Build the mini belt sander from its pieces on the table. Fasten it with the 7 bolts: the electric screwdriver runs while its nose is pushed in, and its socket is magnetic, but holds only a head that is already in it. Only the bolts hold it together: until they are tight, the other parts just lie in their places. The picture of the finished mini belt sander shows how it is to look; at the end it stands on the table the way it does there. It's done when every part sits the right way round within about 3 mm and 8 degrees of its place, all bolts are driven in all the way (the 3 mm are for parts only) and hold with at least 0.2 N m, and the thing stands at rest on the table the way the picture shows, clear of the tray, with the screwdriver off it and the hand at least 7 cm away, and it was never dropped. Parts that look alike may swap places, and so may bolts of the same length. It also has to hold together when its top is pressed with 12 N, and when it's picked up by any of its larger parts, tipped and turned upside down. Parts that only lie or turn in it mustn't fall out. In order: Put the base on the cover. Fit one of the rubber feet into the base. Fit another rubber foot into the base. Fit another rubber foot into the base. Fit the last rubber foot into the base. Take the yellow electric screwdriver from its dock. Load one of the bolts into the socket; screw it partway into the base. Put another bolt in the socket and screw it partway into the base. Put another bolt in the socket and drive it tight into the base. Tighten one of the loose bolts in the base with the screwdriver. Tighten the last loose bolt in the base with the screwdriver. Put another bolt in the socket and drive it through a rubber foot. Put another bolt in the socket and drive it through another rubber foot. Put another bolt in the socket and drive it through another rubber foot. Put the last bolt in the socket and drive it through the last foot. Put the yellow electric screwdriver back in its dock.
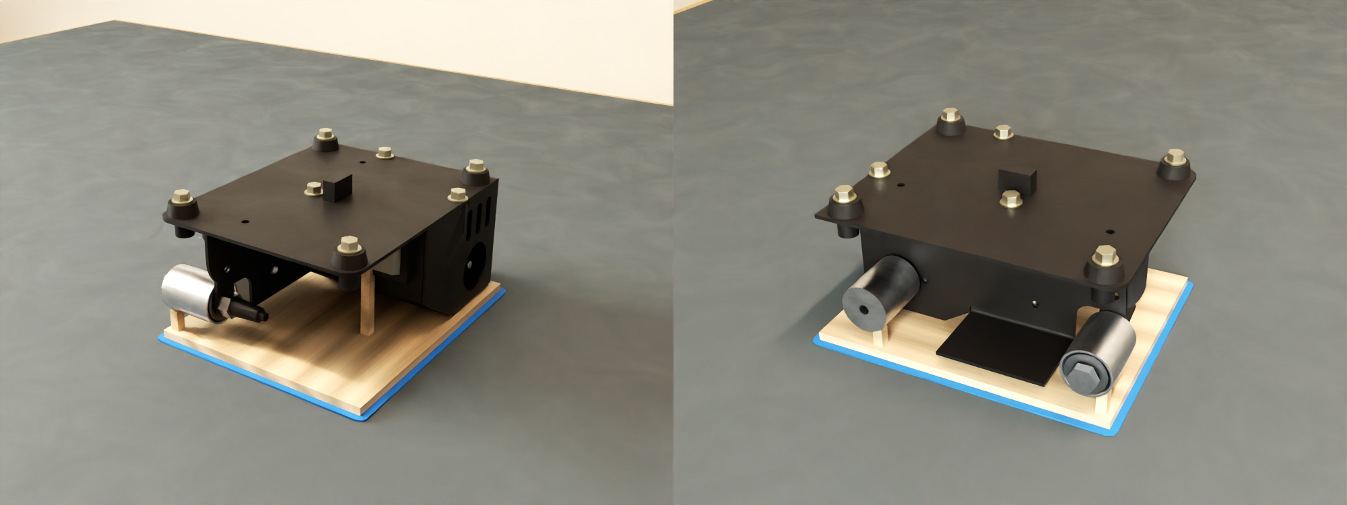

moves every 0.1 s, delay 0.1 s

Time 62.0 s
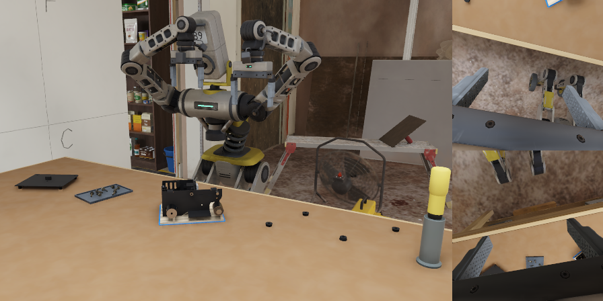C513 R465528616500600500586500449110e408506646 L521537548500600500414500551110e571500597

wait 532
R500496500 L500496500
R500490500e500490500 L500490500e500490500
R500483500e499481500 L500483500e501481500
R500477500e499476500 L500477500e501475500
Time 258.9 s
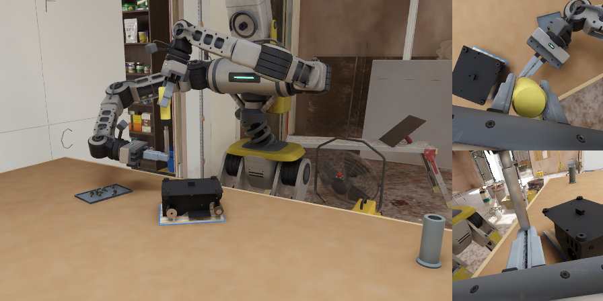C513 R458574535598513486485500401003e404535607 L454535534468594488466500594034e530504503

hold
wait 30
R500499500500500499518
hold
hold
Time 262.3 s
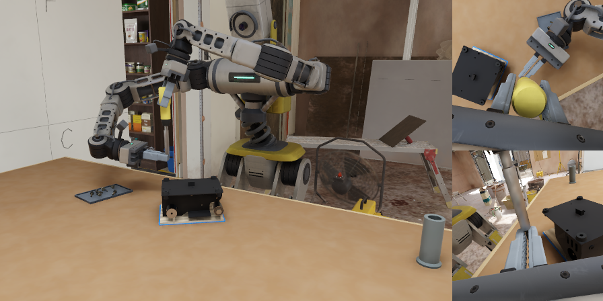C513 R458574535598513486486500401020e405535607 L454535534468594488466501594034e530504503

hold
R499501501
R491499502502500502500
R480497504504500505500 L500499499
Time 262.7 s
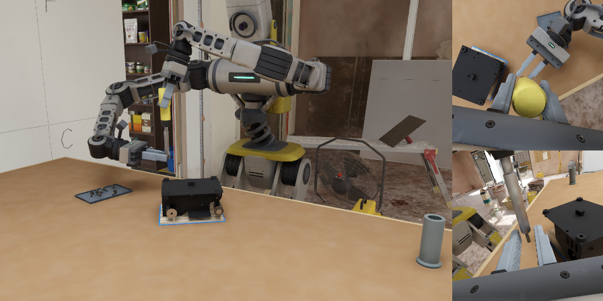C513 R457574535598512486486501401021e405535607 L454536534467594489467500594034e530504503

R473499507509499513500 L505499492
R470504509516499521500 L512500482
R470507510520500525500 L519501472
R471510511521502527500e497471501 L523501464
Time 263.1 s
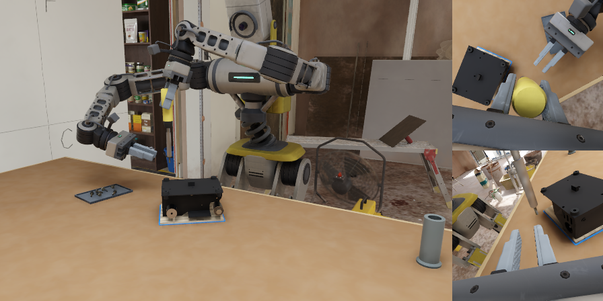C513 R445575538592537491484515402021e403528609 L457536528467594489467500594034e534505501

R472511512520504529500 L525501459
R473511512518505529500 L527502457
R473511512517506529500 L526503458
R473510511516508530500 L524503460
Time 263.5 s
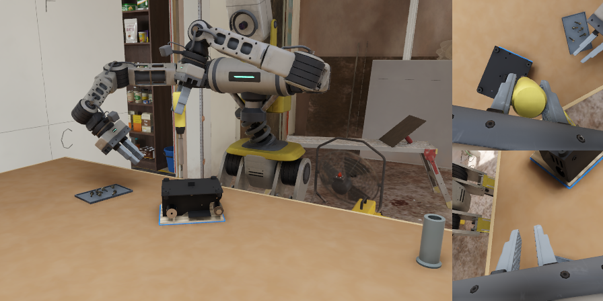C513 R433579543568573502468533411021e402517610 L469537510467594489467500594034e548509493

R473510511514509531500e502478497 L519506469
R473511512513510531500 L513510479e519505496
R471512512511511531500e502489496 L507511489
R470513512509511532500e501499497 L502510497
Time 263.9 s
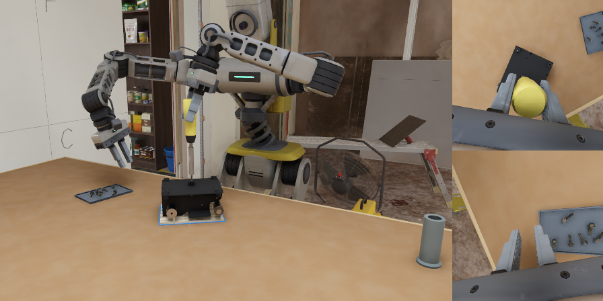C513 R421584548529595513440529425021e403507609 L476541498467594489467500594034e560512490

R472516512507511531500e501505496 L500507501
R474519510505510529500e501506492 Le501498500
R482521507503507521500e500512492
R491521504501504511500
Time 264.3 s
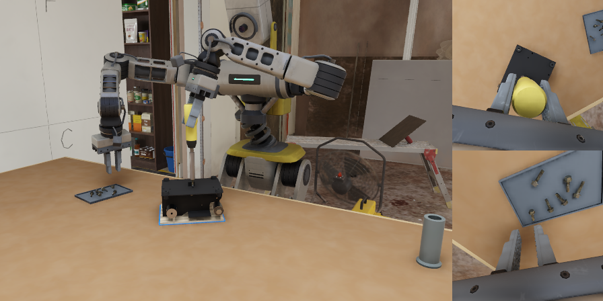C513 R409592553489597522422505438021e403509607 L476543498467594489467500594034e561514490

R497518502
R499513500500500501500
R500508500
hold
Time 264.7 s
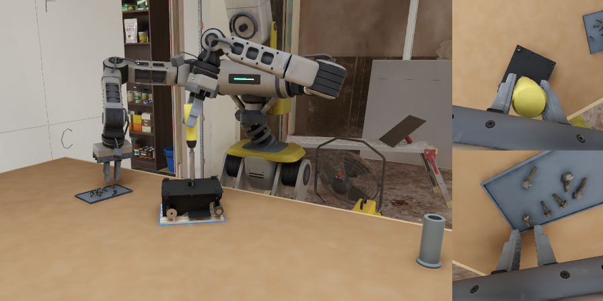C513 R408599554484596523420501440021e403513604 L476543498467594489466500594034e561514490

hold
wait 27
R500501500
R499505501 L501500499
R497509503 L501501499
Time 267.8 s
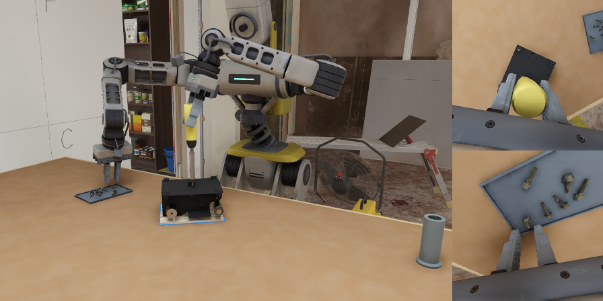C513 R407600554484596522420501440021e403513604 L476543498467594489467500594034e561514490

R498509502 L500502499
R499507500499500501489 L500502500
R501504498
R502502498499500499500 L501501500
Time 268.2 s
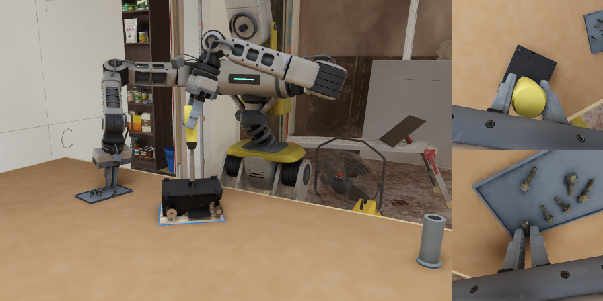C513 R407603555483596522420500440009e403514604 L476545498467594489467500594034e561514490

R502502498494500495500 L500502500
R501503499488500491500 L500503500
R501503500486500489500 L500502500
R501503499486500489500
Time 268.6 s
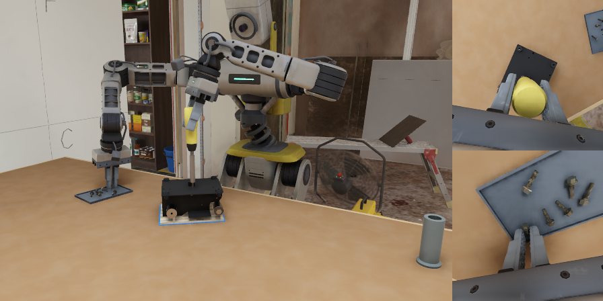C513 R407604554492599510420500440009e402516609 L476546498467594489467500594034e562515490

R501502499491500493500
hold
hold
hold
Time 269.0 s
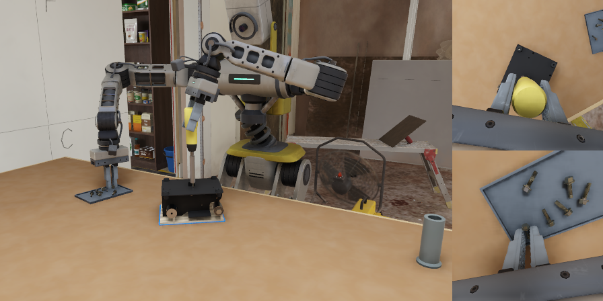C513 R408605554500600500420500440009e401517618 L476546498467594489467500594034e562515490

R500501500500500500491
hold
hold
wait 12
R500499500 L500500500
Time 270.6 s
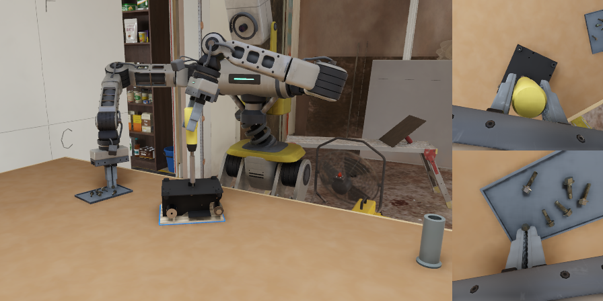C513 R408605553500600499420500440004e401517618 L476546497467594489466499594034e562515490

R500493500 L500502500
R501484500500500499500 L500505501
R506474498499498496500 L500506501
R514470495498494490500 L501507500
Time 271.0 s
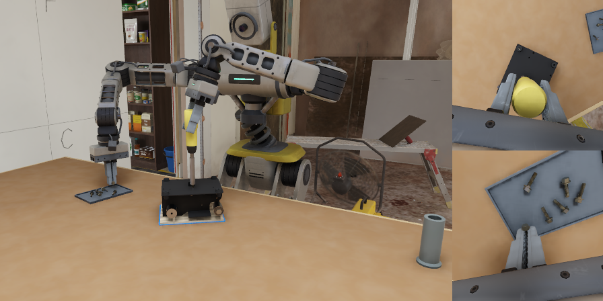C513 R408600553502600499420501439004e401516619 L476548498467594489466500594034e562516490

R525473490495490481500 L501507500
R533478487492487475500 L500508500
R535484488490486473500e500504502 L500507500
R533487489488486473500
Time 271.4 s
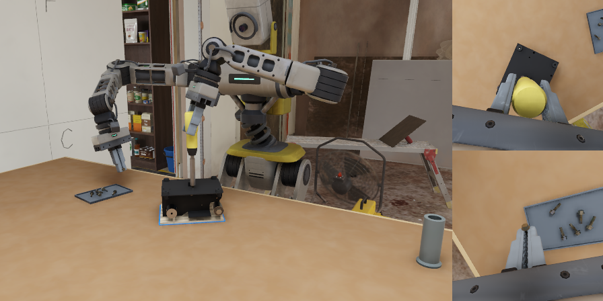C513 R420589549531595493434516426004e401515622 L476549498467594488466500594034e562517490

R532489488486487473500 L500506500
R532490488485488473500
R532489488484489473500
R532488488483490474500
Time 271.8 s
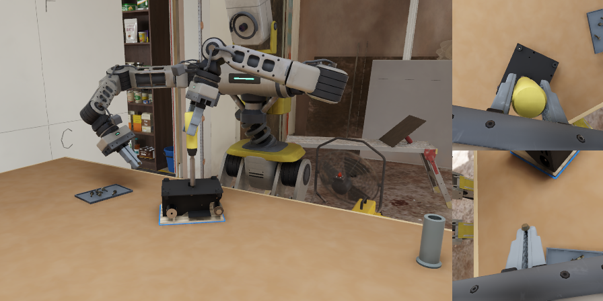C513 R434584544568571484458521412004e401520621 L476549498467594488466500594034e562517490

R532487488482492474500
R533486488482493475500 L500506500
R533486487483495478500e504518488
R530488488486497482500
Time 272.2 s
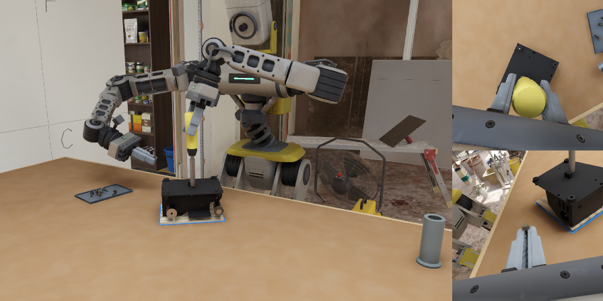C513 R448578539591536479475508404004e402529617 L476549498467594488466500594034e562517490

R523492491491499489500
R515496495496499495500
R507498497
R502499499
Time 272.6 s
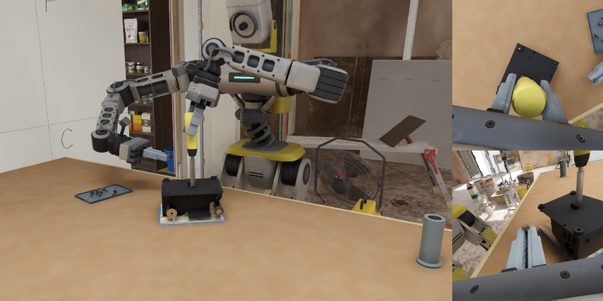C513 R457575535596520478478500402004e404535613 L476549498467594488466500594034e562516490

L500502499
L500500499
L500499500
L500499500
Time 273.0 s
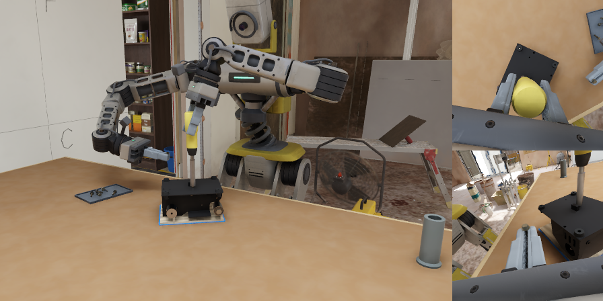C513 R458574535596520478478500403004e404535613 L476548497467594489466500594034e562516490

hold
hold
hold
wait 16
L500495500
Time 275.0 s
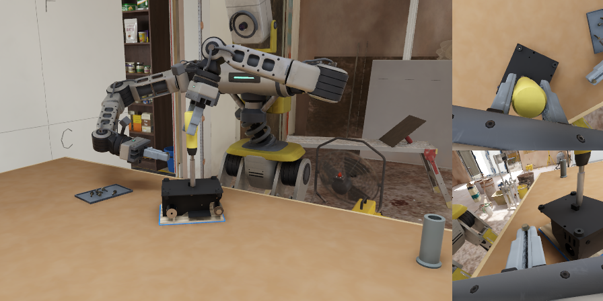C513 R457574535596520478478500403004e404534613 L476548497467594489466500594034e562516490

L500489500
R500500500 L500479500
L500472501
L497466505
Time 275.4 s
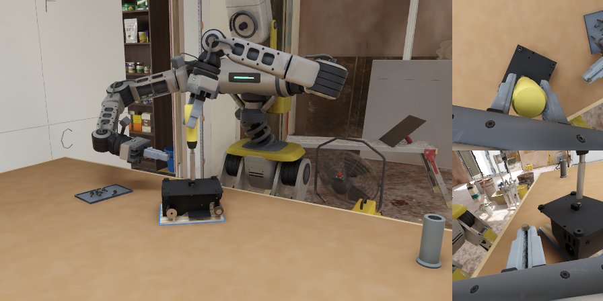C513 R457574535596520478478500403004e404535613 L476542497468594489466500594034e562514490

L493462512
L486468522
L479482534
L476494540
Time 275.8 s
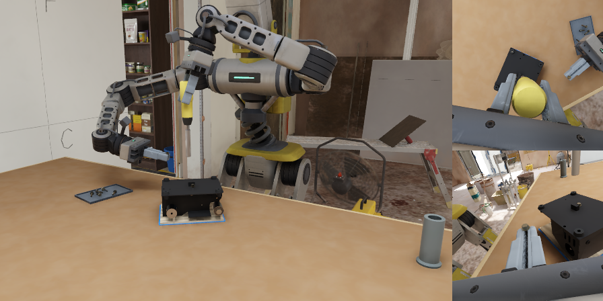C513 R458574535596520478478500402004e404535613 L472528505468594489466500594034e555506492

L476498541
L476499540e469490515
L476500540
L479501536
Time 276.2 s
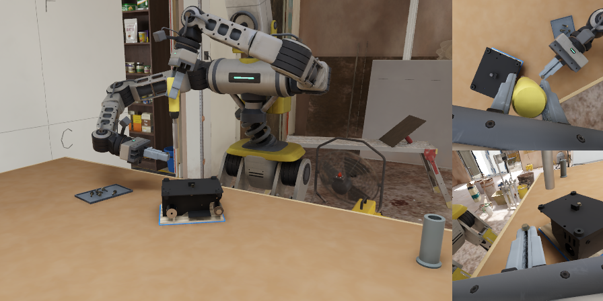C513 R458575535596520478478500402004e404535613 L461528523468594488466500594034e541502498

L483502529
L488504519
L494507510
L498507503
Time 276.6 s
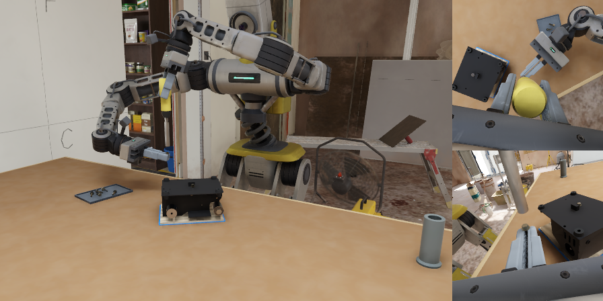C513 R457574535596520478478500403004e404535613 L454530534468594488466500594034e531500504

hold
hold
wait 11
L501503501
L501506501
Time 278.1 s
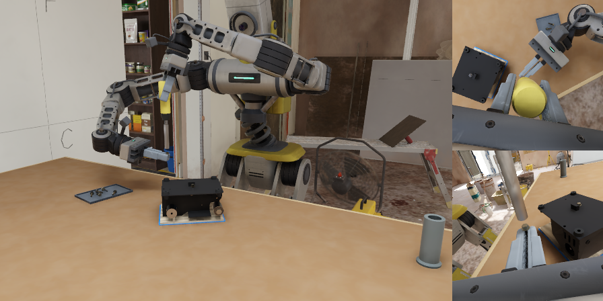C513 R457574535596520478478500403004e404535613 L454531534467594489466500594034e530501504

L501507500
L501506500
L501506500
L500506500
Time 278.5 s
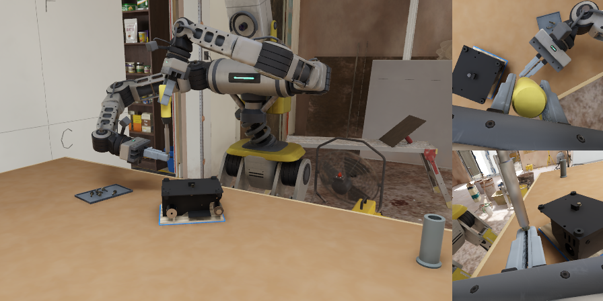C513 R457575535596520478478500403004e404535613 L454534534467594489467500594034e531503503

L500507500
L500507500
L500506500
hold
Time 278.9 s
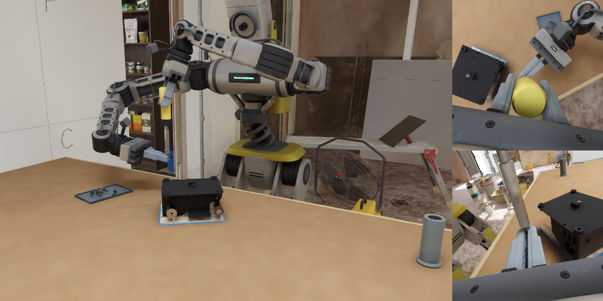C513 R457575535595521478478500403004e404535613 L454535534467594489466500594034e531504503

L500502501
L500500501
hold
hold
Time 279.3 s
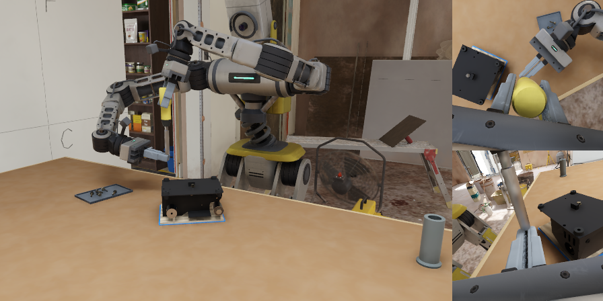C513 R457575535595520478478500403004e404535613 L454535534467594488466500594034e531504503

hold
hold
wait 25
R500499500500500500516
hold
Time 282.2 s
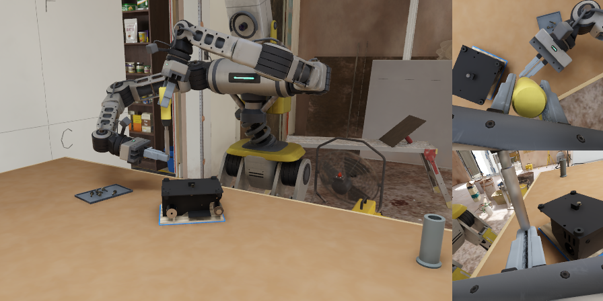C513 R457575535595520478478500403004e404535613 L454535534467594488466500594034e531504503

hold
hold
hold
R493500502502501500500
R484497504506502501500
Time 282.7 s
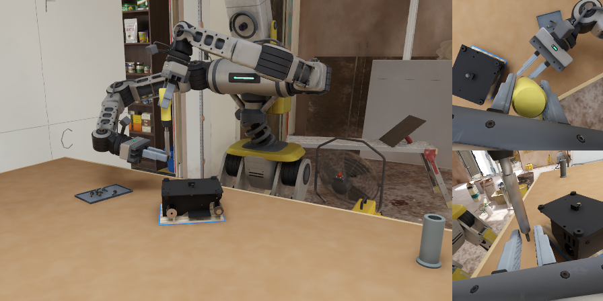C513 R457574535596520478478500403020e404535613 L454536534468594489466500594034e531504503

R479497504516504502500 L501499492
R479500504528507504500 L502500481
R479503504535510506500e496479502 L503501469
R480505504537513507500 L503501460e517502490
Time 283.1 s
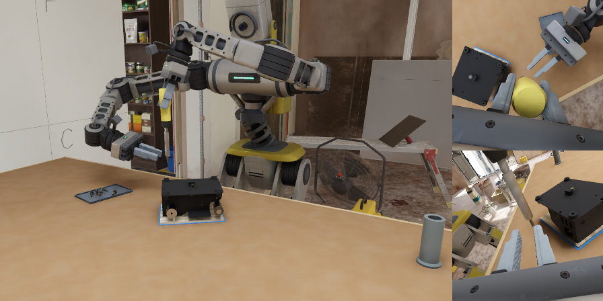C513 R449574537593528478471523407020e402530615 L455536530467594489467500594034e533505502

R481505503537515507500 L504501454
R481505503537517506500 L504500452
R482506503536520507500 L504502453
R483506503535521508500 L503503456
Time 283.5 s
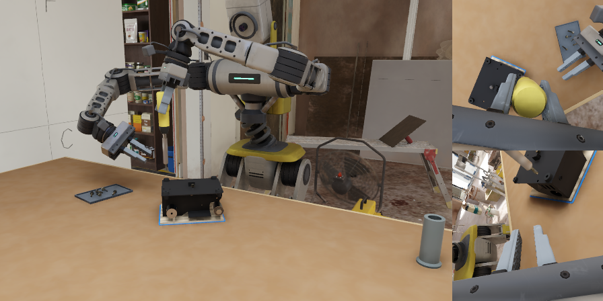C513 R441576538585549480450563441020e401522616 L456537511468594489467500594034e540507497

R483505503533523507500 L502506466
R483505502532525508500 L501510478
R484506503530526508500e501481497 L500511489
R484506503529527508500 L500509496
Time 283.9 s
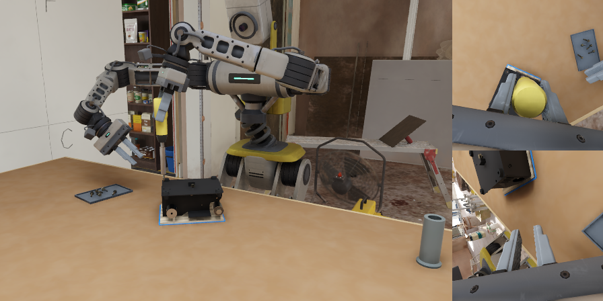C513 R433578540572568483431573499020e401515616 L457540496467594489467500594034e544510495

R484506503528529509500e501489499 L500506500
R484506502526531509500
R484506502524532510500e500495500
R484506503522533510500e500499500
